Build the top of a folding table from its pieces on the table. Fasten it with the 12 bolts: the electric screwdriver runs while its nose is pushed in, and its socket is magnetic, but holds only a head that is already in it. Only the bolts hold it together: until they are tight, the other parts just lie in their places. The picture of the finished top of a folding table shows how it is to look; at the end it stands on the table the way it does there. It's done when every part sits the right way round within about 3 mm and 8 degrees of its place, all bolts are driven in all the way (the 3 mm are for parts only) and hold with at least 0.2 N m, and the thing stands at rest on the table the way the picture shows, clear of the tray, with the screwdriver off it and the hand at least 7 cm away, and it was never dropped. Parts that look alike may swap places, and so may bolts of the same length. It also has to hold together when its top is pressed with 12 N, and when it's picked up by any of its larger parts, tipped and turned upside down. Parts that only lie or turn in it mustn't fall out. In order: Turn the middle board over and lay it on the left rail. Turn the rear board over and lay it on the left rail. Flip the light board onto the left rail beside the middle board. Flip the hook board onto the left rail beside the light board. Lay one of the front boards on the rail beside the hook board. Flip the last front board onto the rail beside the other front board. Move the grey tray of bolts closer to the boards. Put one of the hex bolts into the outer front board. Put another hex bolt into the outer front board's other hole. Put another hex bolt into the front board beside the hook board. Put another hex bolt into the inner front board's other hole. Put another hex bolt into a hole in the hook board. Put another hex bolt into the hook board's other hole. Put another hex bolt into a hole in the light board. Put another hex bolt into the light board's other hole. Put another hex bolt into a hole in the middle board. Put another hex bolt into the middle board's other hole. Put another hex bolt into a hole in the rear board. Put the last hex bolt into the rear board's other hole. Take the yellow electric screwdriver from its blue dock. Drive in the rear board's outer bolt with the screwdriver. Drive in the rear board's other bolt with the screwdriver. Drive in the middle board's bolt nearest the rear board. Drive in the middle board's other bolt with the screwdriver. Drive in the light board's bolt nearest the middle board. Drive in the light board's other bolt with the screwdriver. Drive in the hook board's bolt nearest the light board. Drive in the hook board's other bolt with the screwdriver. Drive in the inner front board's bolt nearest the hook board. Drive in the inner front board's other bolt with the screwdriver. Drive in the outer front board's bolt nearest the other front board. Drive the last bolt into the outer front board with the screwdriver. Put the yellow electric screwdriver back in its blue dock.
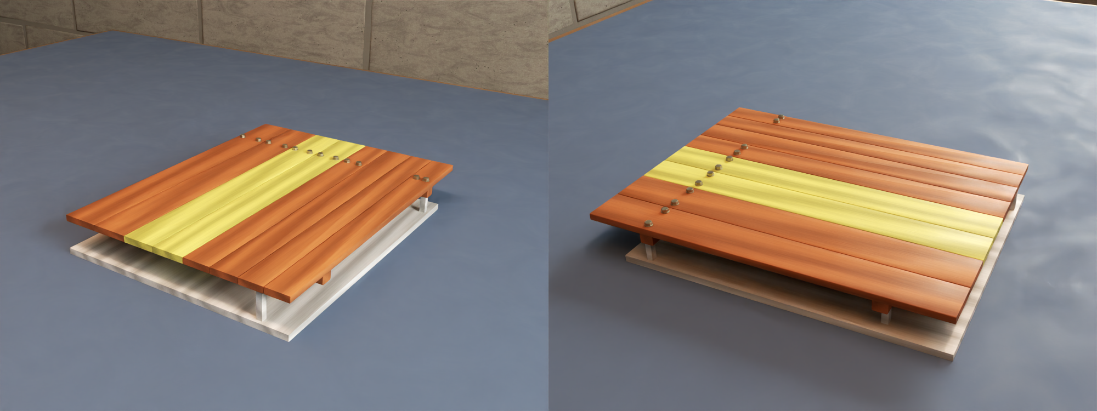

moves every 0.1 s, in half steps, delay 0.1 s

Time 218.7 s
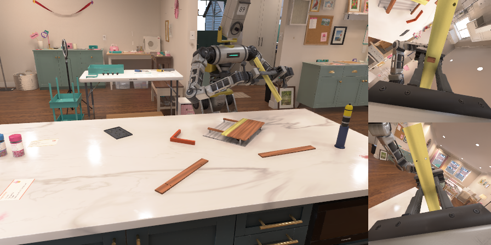C521 R624575650584500554538429440038e516606644 L624575650416500446538429441031e680600746

hold
R501500501
hold
R501500501501500499495
hold
R501500501500500500500
hold
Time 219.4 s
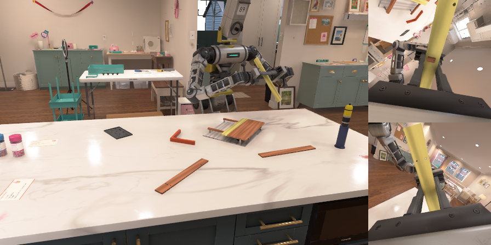C521 R624575650584500554538429440033e517606644 L624575650416500446538429440031e680600746

R501500501500500500495
hold
hold
R501500501500500500490
